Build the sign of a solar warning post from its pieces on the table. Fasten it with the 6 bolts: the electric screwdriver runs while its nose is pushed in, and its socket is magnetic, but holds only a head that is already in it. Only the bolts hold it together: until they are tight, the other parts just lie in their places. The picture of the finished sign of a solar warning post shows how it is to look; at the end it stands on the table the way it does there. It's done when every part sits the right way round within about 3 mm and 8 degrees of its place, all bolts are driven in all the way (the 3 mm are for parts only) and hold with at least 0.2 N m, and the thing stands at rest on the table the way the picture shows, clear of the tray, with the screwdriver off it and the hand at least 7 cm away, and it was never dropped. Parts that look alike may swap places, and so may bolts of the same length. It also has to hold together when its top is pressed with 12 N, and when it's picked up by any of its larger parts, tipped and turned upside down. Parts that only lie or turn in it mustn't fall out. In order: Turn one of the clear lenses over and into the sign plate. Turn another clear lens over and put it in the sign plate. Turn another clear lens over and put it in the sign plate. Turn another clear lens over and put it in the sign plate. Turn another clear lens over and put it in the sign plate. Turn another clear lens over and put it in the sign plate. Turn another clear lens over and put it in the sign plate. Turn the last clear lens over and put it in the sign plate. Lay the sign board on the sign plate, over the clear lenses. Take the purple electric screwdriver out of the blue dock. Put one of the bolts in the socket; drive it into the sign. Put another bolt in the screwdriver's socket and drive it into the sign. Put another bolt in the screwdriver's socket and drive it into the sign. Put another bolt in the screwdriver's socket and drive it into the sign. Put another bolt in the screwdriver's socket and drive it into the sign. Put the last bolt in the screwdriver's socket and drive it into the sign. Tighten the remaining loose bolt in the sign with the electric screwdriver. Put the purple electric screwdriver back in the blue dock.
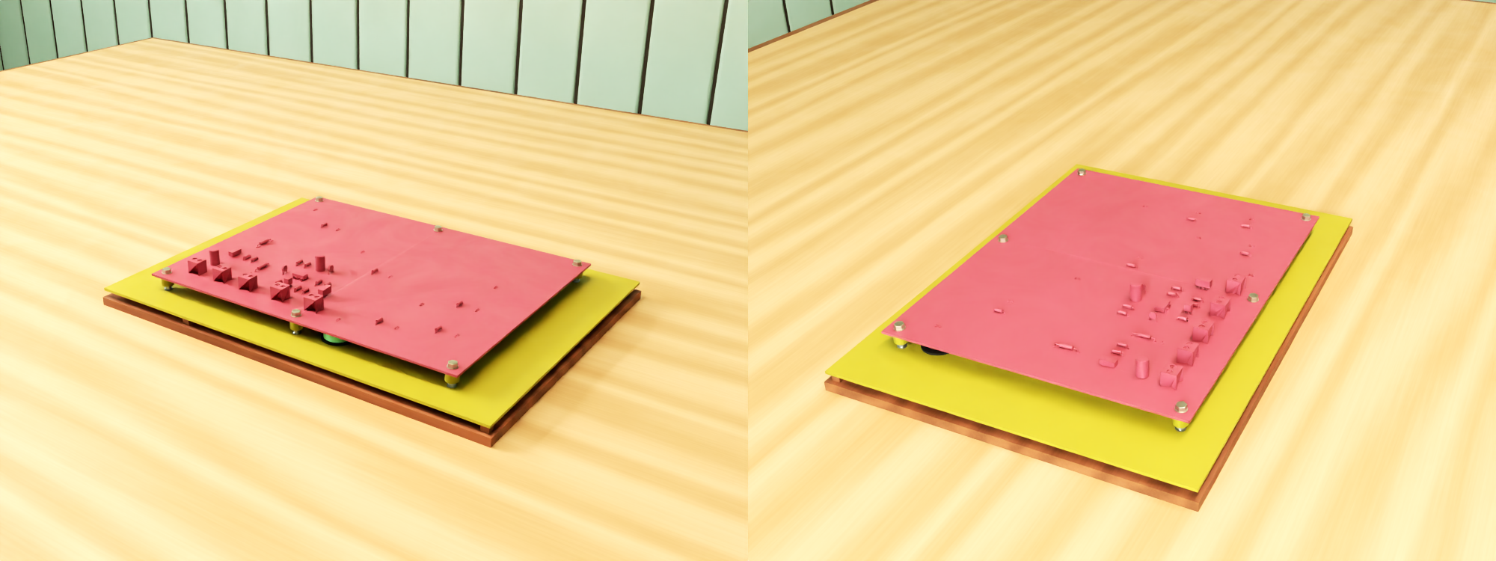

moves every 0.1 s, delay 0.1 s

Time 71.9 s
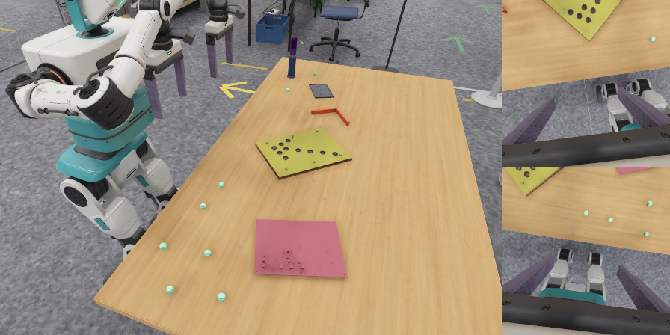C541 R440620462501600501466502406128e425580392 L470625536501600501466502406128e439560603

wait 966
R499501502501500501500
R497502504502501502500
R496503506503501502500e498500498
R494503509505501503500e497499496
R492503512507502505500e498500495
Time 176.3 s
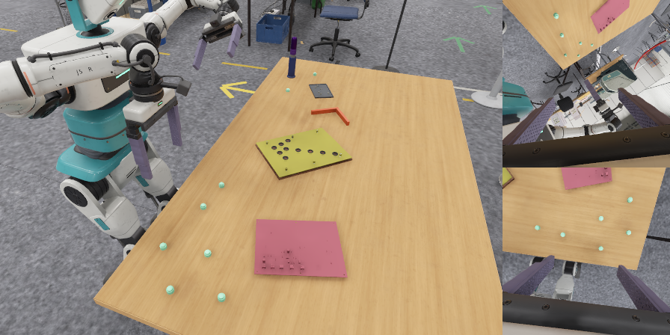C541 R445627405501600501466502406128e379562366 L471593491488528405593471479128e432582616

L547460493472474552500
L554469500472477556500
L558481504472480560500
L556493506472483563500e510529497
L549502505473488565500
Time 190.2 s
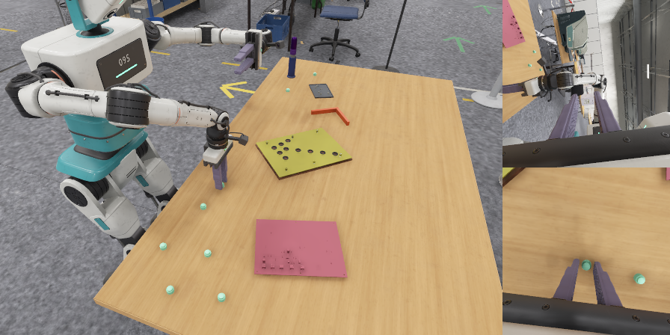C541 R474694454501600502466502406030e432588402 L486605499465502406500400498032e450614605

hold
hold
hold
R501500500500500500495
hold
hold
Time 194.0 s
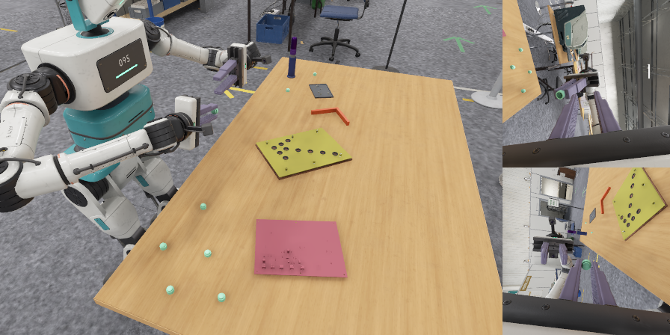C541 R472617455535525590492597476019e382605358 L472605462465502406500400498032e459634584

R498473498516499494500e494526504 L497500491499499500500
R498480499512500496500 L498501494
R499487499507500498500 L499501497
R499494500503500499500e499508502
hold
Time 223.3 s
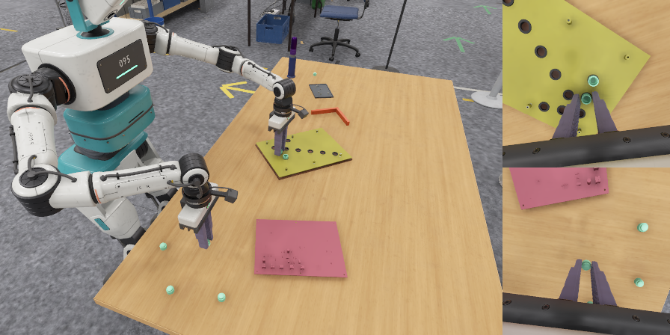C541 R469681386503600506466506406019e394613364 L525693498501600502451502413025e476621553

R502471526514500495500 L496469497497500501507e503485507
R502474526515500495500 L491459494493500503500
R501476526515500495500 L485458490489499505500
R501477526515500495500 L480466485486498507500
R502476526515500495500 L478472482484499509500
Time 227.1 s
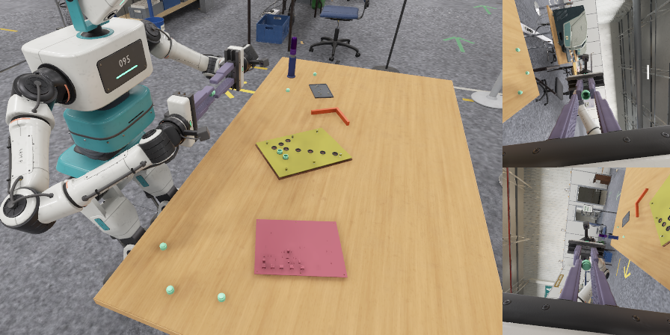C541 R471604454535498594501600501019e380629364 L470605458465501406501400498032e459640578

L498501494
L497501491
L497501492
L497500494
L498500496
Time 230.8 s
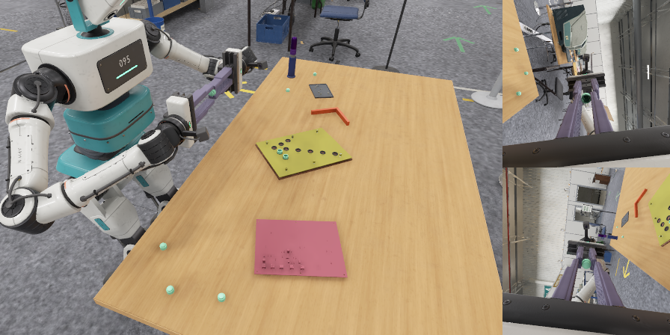C541 R470605451535500594501600500038e378628363 L470606457466503406500400497019e459640577

R488522474489500504500 L516522521511500494500
R488530475484500506500 L519530519515500491500
R488532477483500507500 L519532518516500490500
R487532478483500507500e488480492 L519532518516500490500
R487532478482499506500 L520532518516500490500
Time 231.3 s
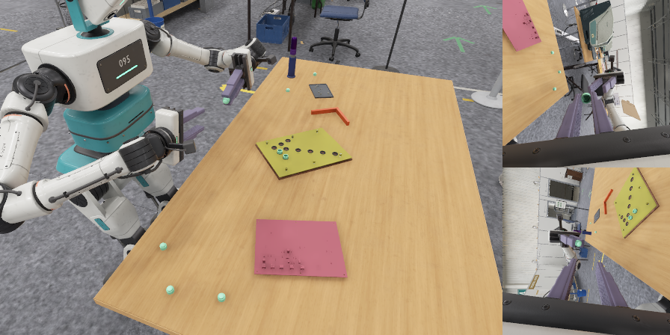C541 R464619439535526590491597476040e370621359 L479620466468528410486404475019e461634582

R487532477482499506500 L520532518517499490500
R487532477482500507500 L520533518517499490500
R487531477482500507500 L520532518516500490500
R487532477483500506500 L521531519516500490500e505486501
R487532476483500506500 L521530519516499490500
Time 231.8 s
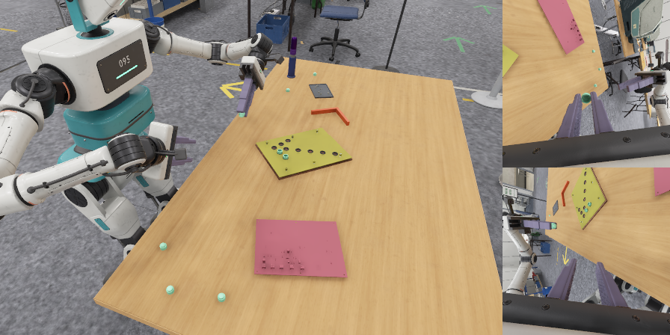C541 R457637427529558576480581445040e366613356 L490638477477560423469421447019e464627584

R487532476482500507500 L520530519516499490500
R487531476482500507500 L520530519516499491500
R487530476482500506500 L520529520516500490500
R486531475482500507500 L520529520517500490500
R486530475483500507500 L521529519516499490500
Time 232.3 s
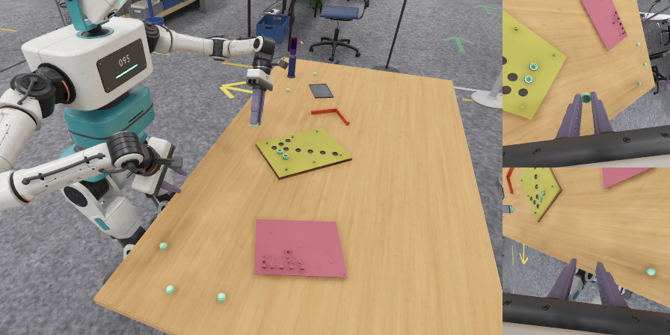C541 R448657412519585549471552420040e364610356 L503657489492585449456451425019e467621582

R487529476483499506500 L521529519516499490500
R486529475482500506500 L521529520516500490500
R486528474482500507500 L521529521516500490500
R486529475483500507500 L521528521516499490500
R487530477484500506500 L520529519515499491500
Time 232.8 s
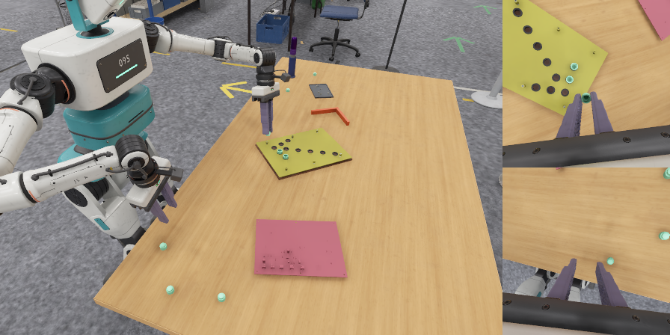C541 R441672399508597521467523408040e366611356 L514672500508596474451481415019e468621579

R489531480485500505500 L516531516512500492500
R492530484489500504500 L511531511509500494500
R496526492494500502500 L506528505
R498519497 L501520501501500499500
R499509499 L500509500
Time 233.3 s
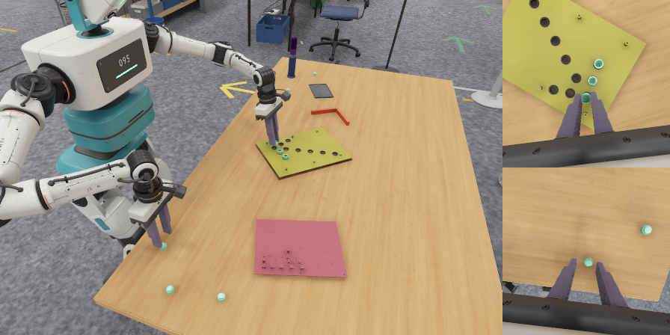C541 R437689391501600502466502406040e368616357 L521689506519598490450501413019e468625576

hold
hold
hold
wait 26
R499503499500500500490 L500501500
R498509498e499498499 L499503500
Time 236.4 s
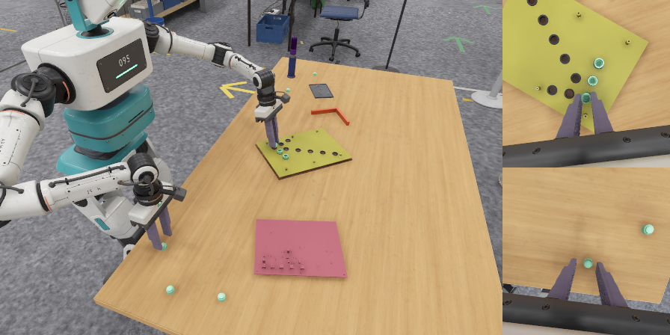C541 R437689391501600502466502406040e368616357 L521690506519598490450501413019e468625576

R497512498 L498504501e500498501
R499509499 L499503501
R499506500 L499502501
R500503500
R500501500500500500485
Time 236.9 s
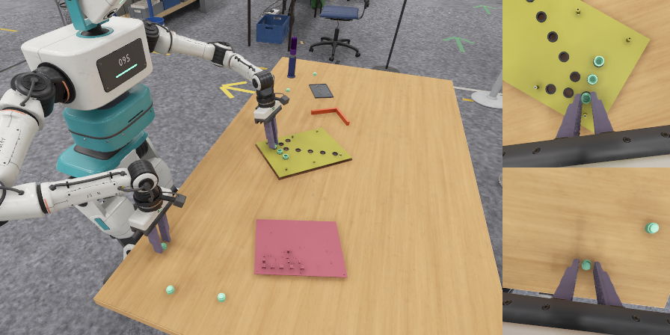C541 R436694390501600502466502406030e367616357 L520691506519598490450501413019e468625576

R500501500 L499501501
hold
hold
R500501500500500500495 L498502501
L498503501
L499503501503500504500
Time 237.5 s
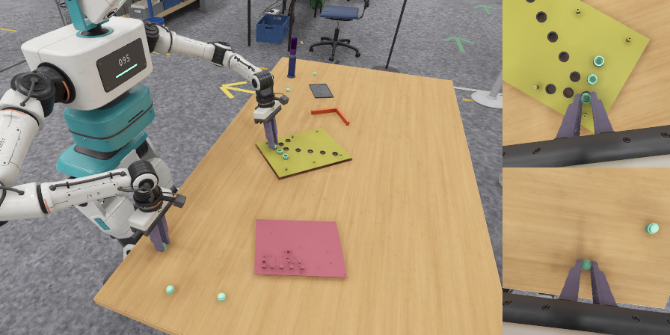C541 R436694390501600501466502406019e367616357 L520692506520598490450501413019e468625577

L500504501506500510500
L500504500508500513500
L500503500507500512500
L500503500505500508500
hold
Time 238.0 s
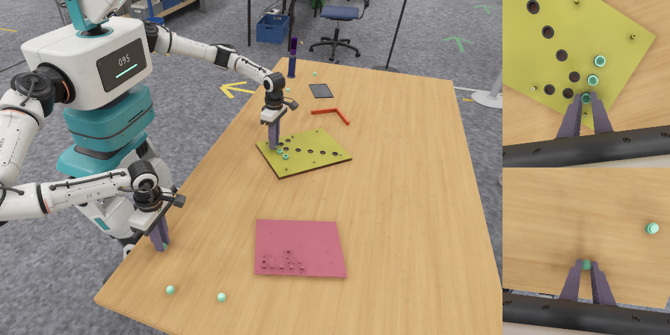C541 R436694390501600501466502406019e367616357 L520692506501600500450501413019e473623564

hold
hold
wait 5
R500498500 L500502500500500500515
R500490500 L500502500500500500506
R501478501501500500500
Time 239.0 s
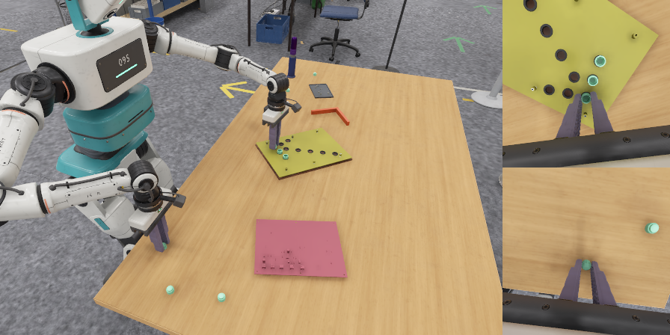C541 R436693390501600501466502406019e367615357 L520692506501600501450501413019e473623563

R503467505503500499500
R505463510506500498500 L500499500
R509466516510500497500 L500488500
R512470522513500496500 L498473499499500501513
R513473524515500495500 L494461493495499503500
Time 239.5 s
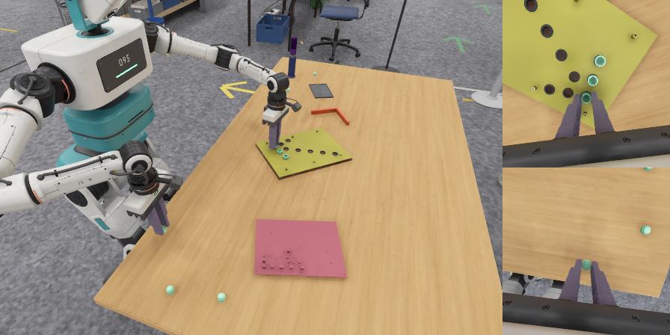C541 R439675395506599513466514407019e366611356 L520688507500600501450501413025e474622564

R513475524515500494500 L489457488491499505500
R513476524515500494500 L483463484487499506500
R513475524516500494500 L480470480484498507500
R513475523516500495500 L479474479483498509500
R512475523515500495500 L479473479483499509500e497500510
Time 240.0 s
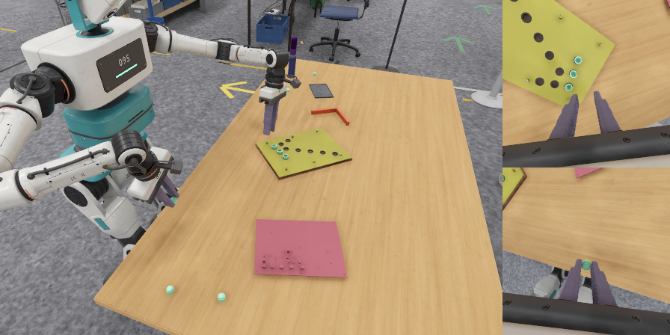C541 R446660409516590541469544416019e365610356 L512668498490597478454476414032e473619569

R513475524515500494500 L480473479484499508500
R513475524515500494500 L480472479484498508500
R513475524515500494500 L480472479483498508500
R513474524515500494500 L480472480483499508500
R513474524515500495500 L480471481483499508500
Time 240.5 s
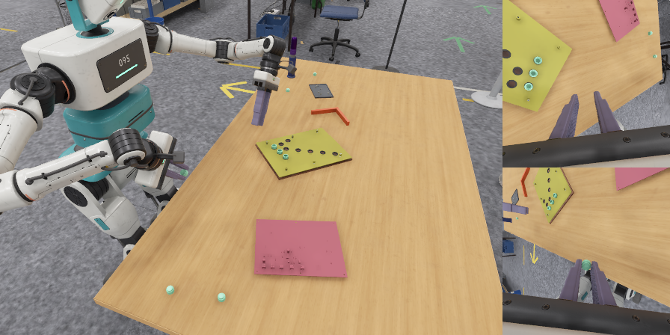C541 R453647421524574562475567430019e366611356 L501654487479585452461447424032e471621574

R513474524515500495500 L480471481483498509500
R512473523515500494500 L480470481483498509500
R512473522515500494500e504505502 L480470481483499508500
R512473522515500494500 L480470481483499507500
R512473522515500494500 L480470481483498508500
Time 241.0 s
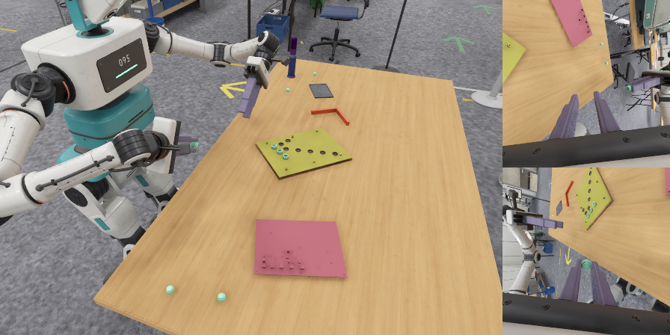C541 R460630435531548582484588455019e370615358 L489635475468558425475419448032e466627578

R512473522516500494500 L480470481483498508500
R512472522516500495500 L481470481483499508500
R512473521515500495500 L481470482483499508500
R511473520515501494500 L481469483483499508500
R510473520514501494500 L481469484483499508500e492517497
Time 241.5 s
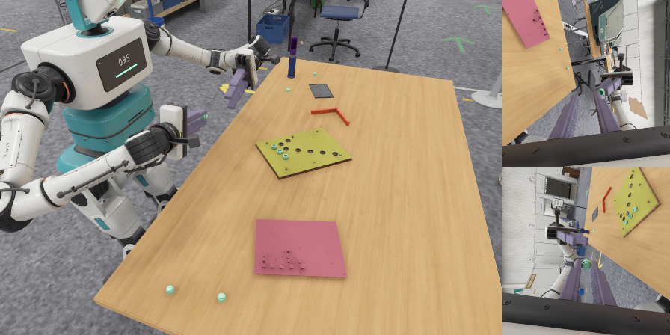C541 R467615447534519592494598482019e375624361 L478617464465526410490403476032e461637577

R510475518513500495500e513513508 L483472485485498507500
R508481514510500497500 L487479488488499506500
R505488509507500498500 L491486492492499504500
R502495504 L495493496496500502500
L499498499
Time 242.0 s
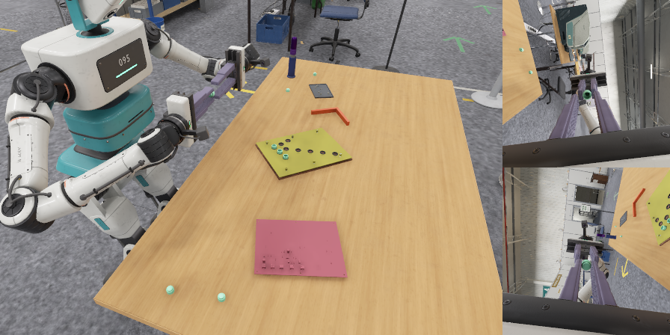C541 R471604454535499594501600501019e380629364 L471605458465503406500400497032e458642575

hold
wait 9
L500500500500500500497
L499500497
L497500493
L497500491500500500507
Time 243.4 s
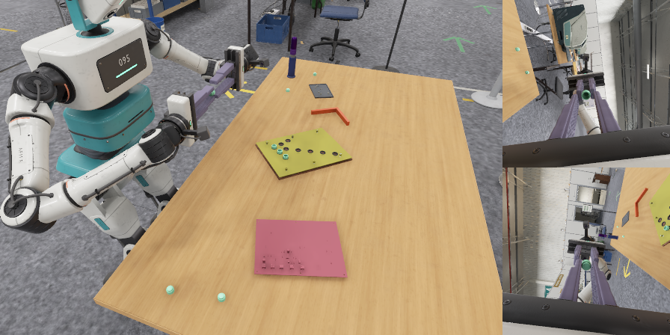C541 R471604454535499594501600501019e380629364 L470605457465501406501400498032e458642575

L498501492
L499501495
L499500497
L499500498
hold
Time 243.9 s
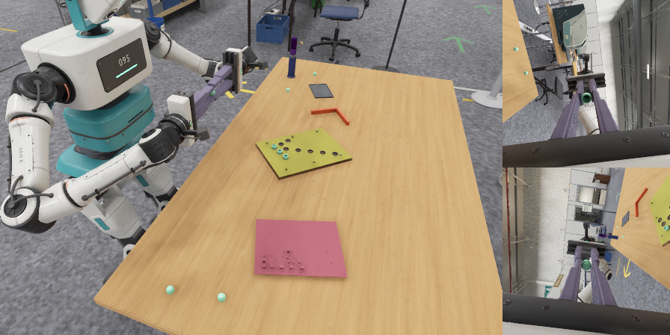C541 R471604454535499594501600501019e380629364 L469605454465501406501400498029e459643572

hold
L500500500500500500471
hold
L500500499
hold
hold
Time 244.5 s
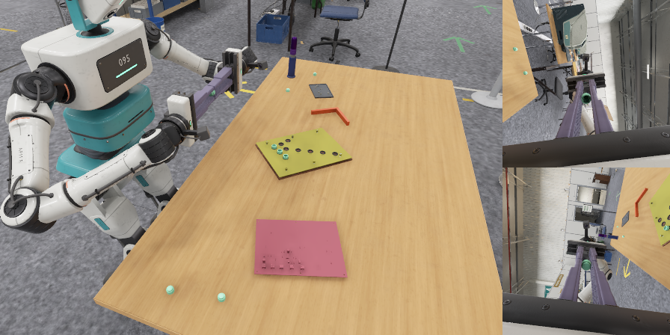C541 R471604454535498594501600501019e380629365 L469605453465502406501400498019e459643572

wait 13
R500500500500500500515
R500500500500500499513
hold
hold
hold
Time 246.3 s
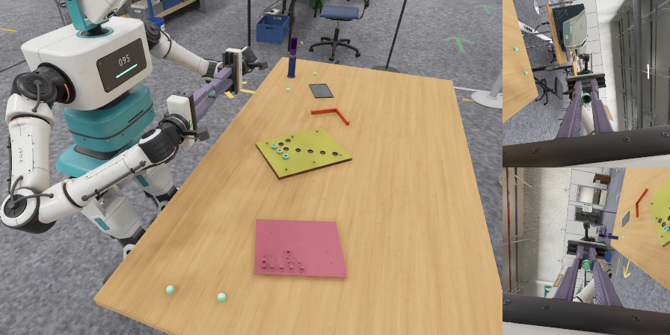C541 R471604454535498594502600501032e380629365 L469605453465501406501400498018e459643572

hold
hold
R498501495500500501500 L502501507501500500500
R496502486499500501508 L507502517502500500500
R496508476495500502500 L513510522506501499500
R499518469491500504500 L518520523512501498500
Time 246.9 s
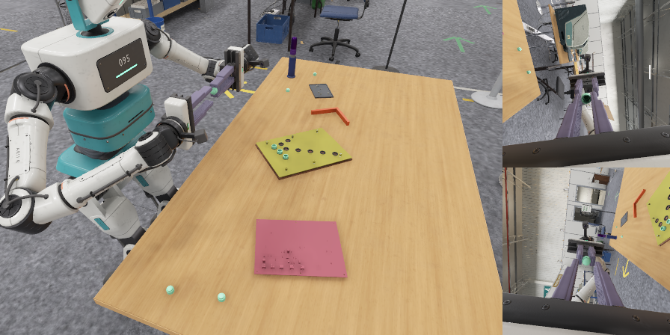C541 R470605450535500594501600499032e378628364 L471606458465504406501400495018e458642574

R502524466488500505500 L521525521516501498500
R504527467485500505500 L521527519518501498500
R506529467484500505500 L521528519518500498500
R506529467485500506500 L522528519518500497500
R505529467485500506500 L522528519518499496500
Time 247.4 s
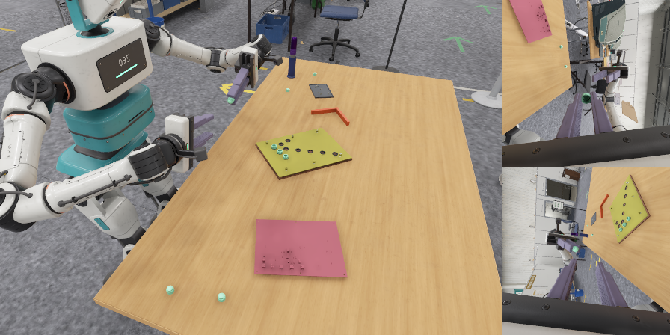C541 R472619431534527590491596474040e376622360 L483621470464534413497406465018e462633580

R505529466484500506500 L521528519518498496500
R505528466484500506500 L521527520517497496500
R505527467485500505500e510488499 L522527520517496496500
R505528467485500505500 L523527520517496495500
R505528466484500506500 L523527520517496495500
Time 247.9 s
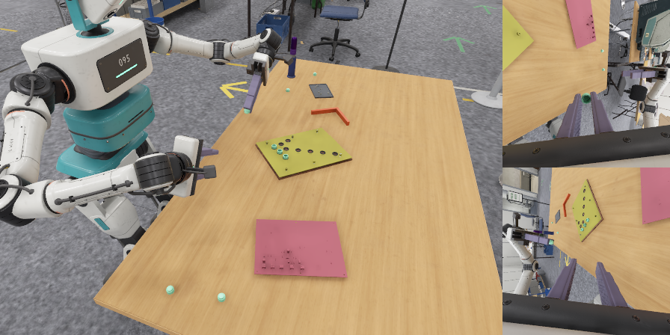C541 R475637411529558576481582445040e381615360 L496638482473566430492426434018e467623580

R505528465484500506500 L523527520516495495500
R504528465484500505500 L523527520516494494500
R504527465484500505500 L523526521516494493500
R505526465484500506500 L524526521516493494500
R505527464484501506500 L524525521515493494500
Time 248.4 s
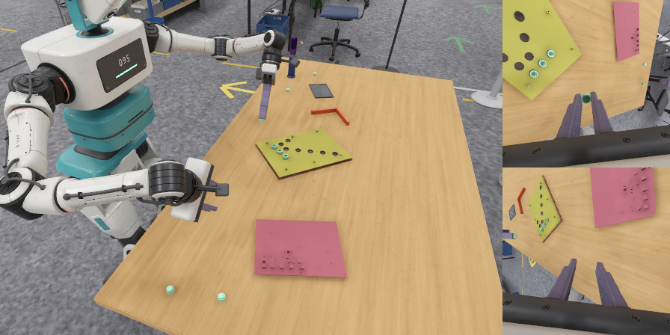C541 R477651393522579558474562426040e387612361 L508652492486585449494448415018e469620579

R504527464484501505500 L523525521515493493500
R504526464485500505500 L523524522515492493500
R504526464485500506500 L523524522514492493500
R505525464484500505500 L523524521514492493500
R504525464484500505500 L523523522514492493500
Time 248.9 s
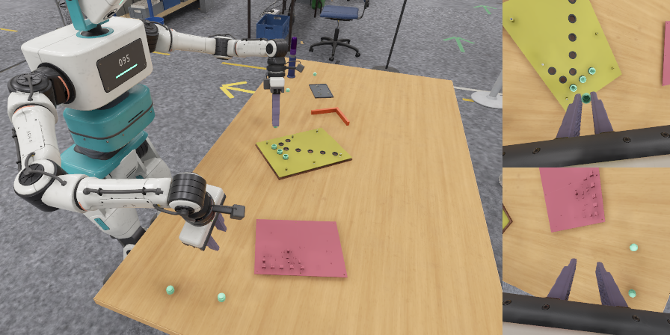C541 R479667373512594533468535412040e396610364 L522667505503596474502474404018e470618577

R504525463484500505500e517495509 L522523522514492492500
R505525464484500505500 L522523522514491492500
R504526469486500504500 L520525519512492493500
R503528477489500503500 L516528514509494495500e502504493
R502526486493501502500 L510528509506496497500
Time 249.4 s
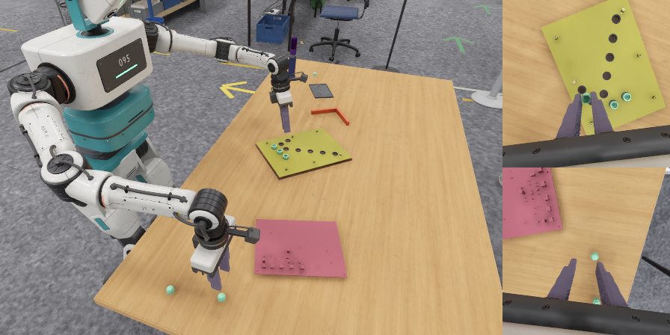C541 R481683353502600504466505406040e407610372 L534683517519598502517499401018e472620572

R502521494 L505523504503498498500
R501514498499500500500 L501515501501500499500
L500506500
hold
hold
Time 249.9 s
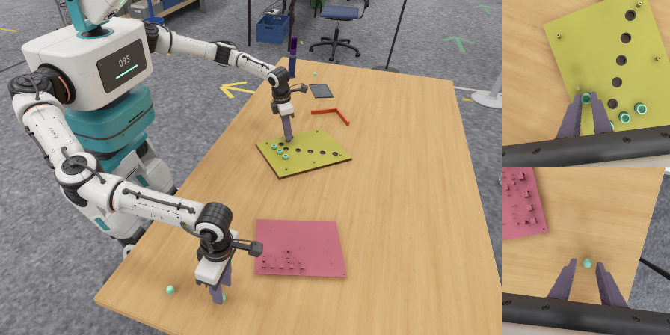C541 R482689352501600502466502406040e410613374 L536689518520598505518501402019e472622571

hold
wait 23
R500502500500500500490
R498507499 L499502500
R497512498 L499504500
R498510498 L499504500
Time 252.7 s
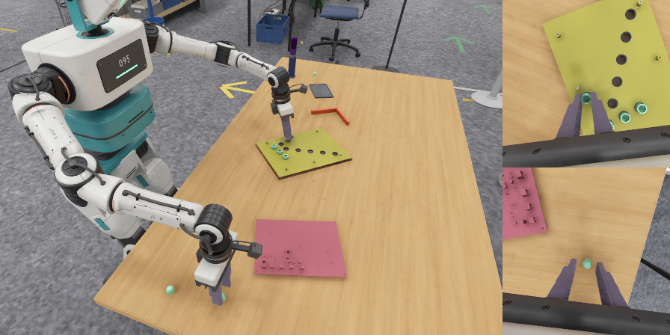C541 R481691351501600502466502406039e409613374 L536690518520598505518501402019e471622571

R499506500
R500504500 L499501500
R500503500500500500485 L499501499
L499501500
L499501500
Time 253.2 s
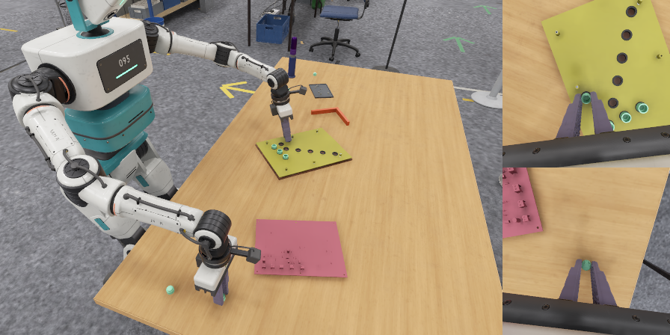C541 R481694351501600502466502406019e409615374 L535691518521598505518501402019e471623571

L499502500
R500501500500500500495
L498502500
L499503500500500502500
L500503500499500509500
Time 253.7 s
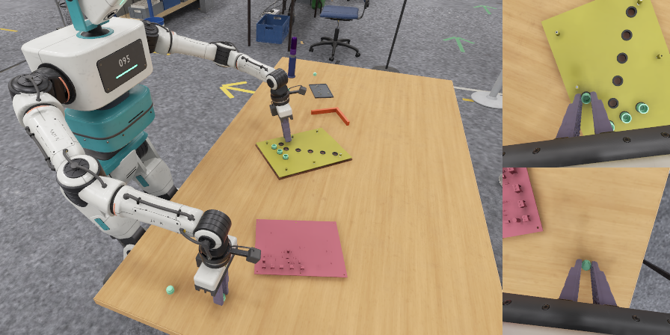C541 R481694351501600502466502406019e409615374 L535692518520598505518501402019e471623571

L500503500498500515500
L500503500498500514500
L500502500498500510500
L500502500499500505500
hold
